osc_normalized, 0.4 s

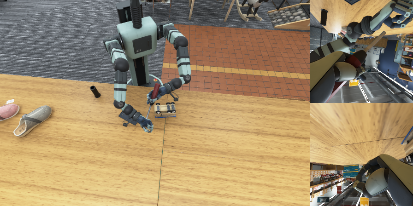R 741 -198 121, 98 6 21, 9 75 -65, 0, tips 15 33 90, 16 44 91, 6 36 58, -9 35 51. L 634 -133 277, 67 -66 36, 54 75 37, 0, tips 15 -52 99, 18 -65 105, 4 -35 102, -10 -49 102. Base. Camera 1013 -270 983, -45 18 -87, 40 92 -1

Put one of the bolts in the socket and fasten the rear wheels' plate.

[-0.040, 0.052, 0.074, 0.000, 0.000, 0.000, 1.00, 0.000, 0.000, 0.000, 0.000, 0.000, 0.000, 0.000, 0.000, 0.000, 0.000, 0.000, 0.000, -0.009, -0.025, -0.001, -0.039, -0.052, 0.004, 1.00, 0.000, 0.000, 0.000, 0.000, 0.000, 0.000, 0.001, -0.002, 0.006, 0.000, 0.000, 0.000, 0.000, 0.000, 0.000]
